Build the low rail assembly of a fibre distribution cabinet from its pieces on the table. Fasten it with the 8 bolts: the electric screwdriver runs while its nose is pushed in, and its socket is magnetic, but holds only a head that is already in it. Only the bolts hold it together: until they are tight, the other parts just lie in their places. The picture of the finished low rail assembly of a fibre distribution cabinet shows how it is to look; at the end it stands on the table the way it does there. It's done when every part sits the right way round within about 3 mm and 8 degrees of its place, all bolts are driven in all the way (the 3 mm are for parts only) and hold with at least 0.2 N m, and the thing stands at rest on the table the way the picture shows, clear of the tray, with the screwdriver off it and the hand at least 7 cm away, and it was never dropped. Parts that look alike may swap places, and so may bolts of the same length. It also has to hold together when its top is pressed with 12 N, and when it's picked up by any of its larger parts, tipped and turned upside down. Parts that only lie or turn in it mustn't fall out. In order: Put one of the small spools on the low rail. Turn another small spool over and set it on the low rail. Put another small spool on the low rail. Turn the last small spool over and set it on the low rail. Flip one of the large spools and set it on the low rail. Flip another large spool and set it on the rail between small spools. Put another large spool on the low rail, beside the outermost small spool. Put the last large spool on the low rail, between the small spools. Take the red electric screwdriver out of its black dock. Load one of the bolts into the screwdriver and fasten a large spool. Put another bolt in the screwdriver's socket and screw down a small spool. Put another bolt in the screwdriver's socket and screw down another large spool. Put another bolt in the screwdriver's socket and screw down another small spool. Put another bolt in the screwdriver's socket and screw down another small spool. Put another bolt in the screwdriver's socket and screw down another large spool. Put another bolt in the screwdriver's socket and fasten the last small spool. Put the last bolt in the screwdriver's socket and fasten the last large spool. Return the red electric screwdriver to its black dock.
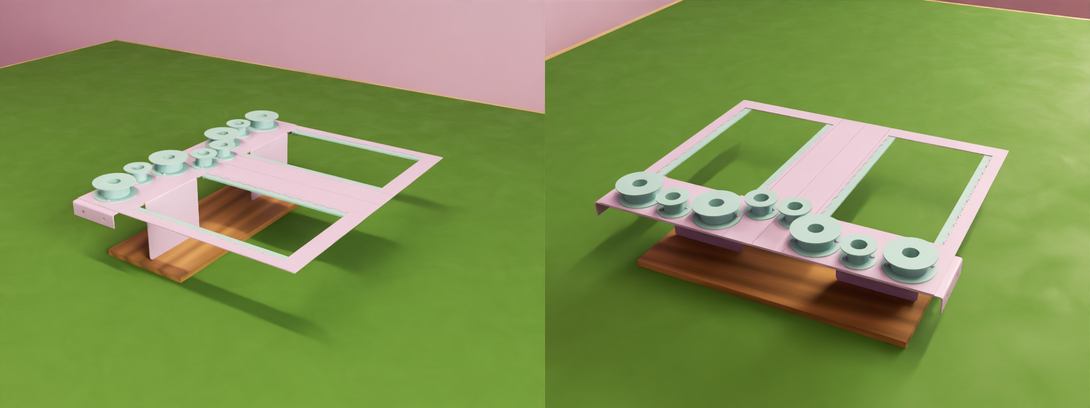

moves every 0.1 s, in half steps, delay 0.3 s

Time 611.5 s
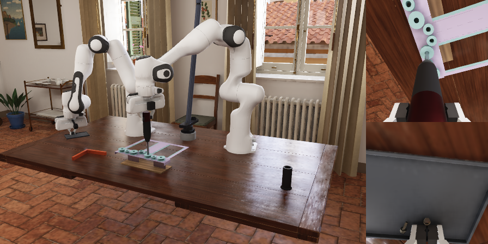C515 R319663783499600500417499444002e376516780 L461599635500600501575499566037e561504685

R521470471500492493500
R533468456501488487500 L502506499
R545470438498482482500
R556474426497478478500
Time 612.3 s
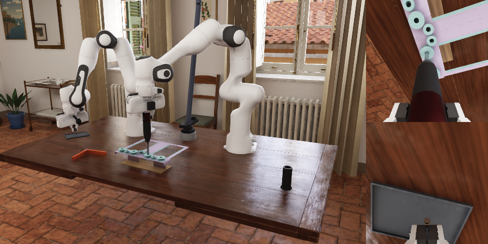C515 R331652767514599499428510431002e390507777 L461599635500600501575499566037e561504685

R565486415490476475500
R568486415488476475500
R567486413488478475500
R565488415488478475500
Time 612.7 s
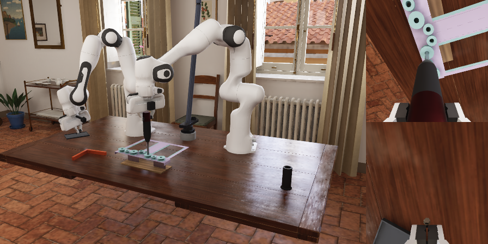C515 R345650749532595499445518419002e394506773 L461599635500600501575499566037e561504685

R568488415485478474500
R568488415485480474500
R568488415485480474500
R568488415483480475500
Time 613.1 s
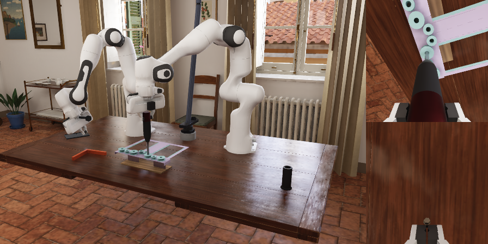C515 R359647731548588499463519409002e395507768 L461599635500600501575499566037e561504685

R569488417482482474500
R569486417480482475500
R569486417482484476500 L500506500
R569486417483486478500
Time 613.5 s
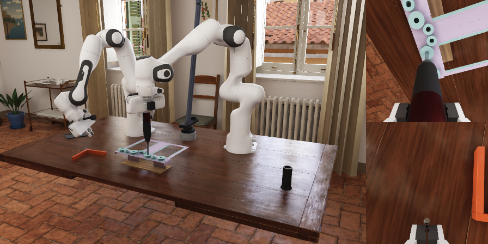C515 R374644713563577498481514403002e394509763 L461599635500600501575499566037e561504685

R570488418486490483500
R572488417488494486500
R570488418492496491500
R570488418
